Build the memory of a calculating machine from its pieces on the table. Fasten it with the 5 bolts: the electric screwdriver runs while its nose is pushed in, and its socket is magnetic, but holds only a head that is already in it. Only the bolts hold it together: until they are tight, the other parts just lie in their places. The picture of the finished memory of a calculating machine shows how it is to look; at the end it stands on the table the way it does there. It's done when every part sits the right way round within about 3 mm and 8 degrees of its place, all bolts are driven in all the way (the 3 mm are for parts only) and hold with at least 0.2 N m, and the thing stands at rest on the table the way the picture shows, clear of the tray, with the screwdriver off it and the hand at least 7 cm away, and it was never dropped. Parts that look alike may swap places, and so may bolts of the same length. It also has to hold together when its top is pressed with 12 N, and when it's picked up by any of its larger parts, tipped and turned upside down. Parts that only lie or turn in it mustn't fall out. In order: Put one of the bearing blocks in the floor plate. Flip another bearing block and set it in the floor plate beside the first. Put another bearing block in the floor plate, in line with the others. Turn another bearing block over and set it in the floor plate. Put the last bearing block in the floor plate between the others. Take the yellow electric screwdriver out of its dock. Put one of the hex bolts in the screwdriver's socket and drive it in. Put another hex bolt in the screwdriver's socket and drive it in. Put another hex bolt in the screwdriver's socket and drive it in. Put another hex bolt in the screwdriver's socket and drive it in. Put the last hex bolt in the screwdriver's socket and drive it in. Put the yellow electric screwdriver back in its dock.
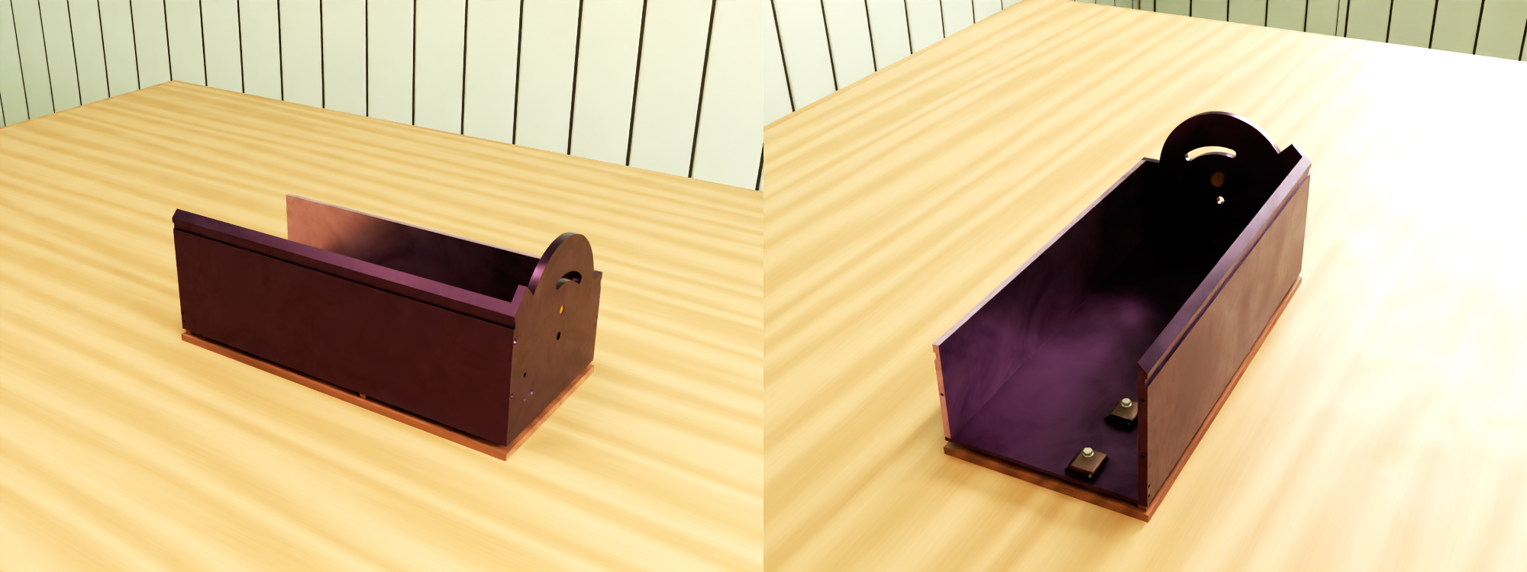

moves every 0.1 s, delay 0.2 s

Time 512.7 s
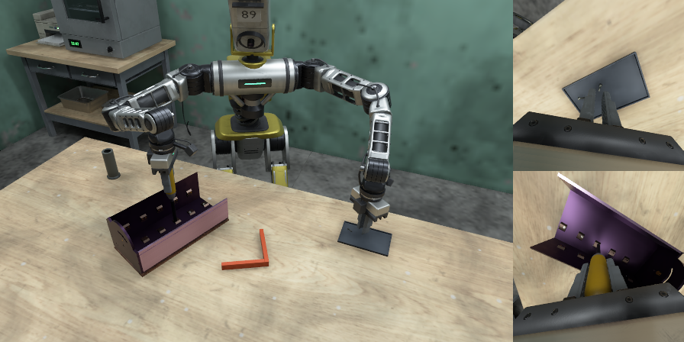C535 R436666469500600500495500400031e391633520 L581700459500600500545500411013e594623527

R500479500 L500508500
R500481500e500485499 L501504500
R500485500
R499490500e499490500
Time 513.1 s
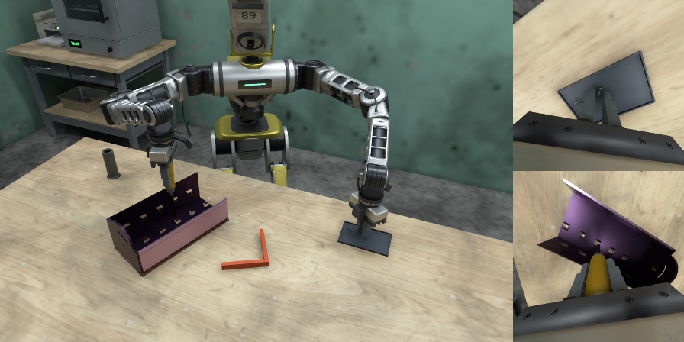C535 R436658469500600500495500400031e391627519 L581704459500600500546500411013e593626526

R500495500
hold
hold
L500503500500500500487
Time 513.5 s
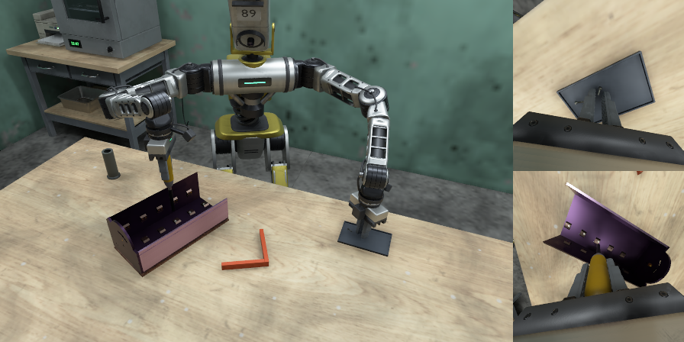C535 R436656469500600500495500400031e390625520 L581704459500600500546500411013e593625526

hold
hold
L500503501
hold
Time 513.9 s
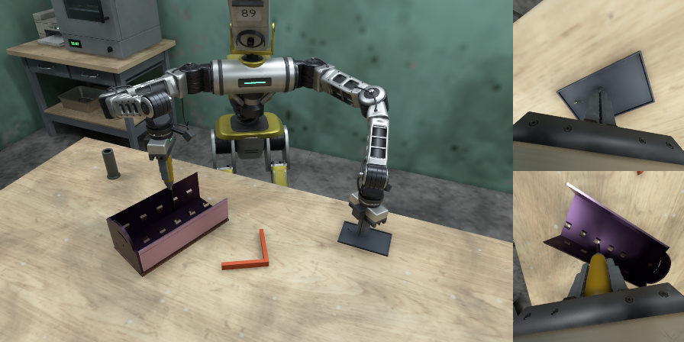C535 R436656469500600500495500400031e390625520 L581704459500600500546500411002e593625526

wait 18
R502497500501500499500e500496500 L500500501
R506494501501500498500 L500497501
R511490503502500496500e502490499 L500491501500501500500
R517487505503500494500e503487498 L498487501500503501500e504496503
